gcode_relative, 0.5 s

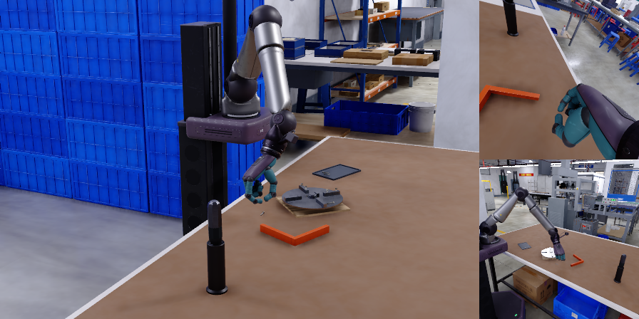R 363 -473 53, 26 -9 -96, -65 -75 -10, 0, tips 17 37 106, 18 57 108, 7 44 74, -10 40 66, -21 39 59. Base. Camera 1054 -1987 682, -43 86 -29, 89 45 -1

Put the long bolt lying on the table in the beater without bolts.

G91 G1 X-7.5 Y19.4 Z-5.4 A1.9 B2.9 C-19.2 S0.0
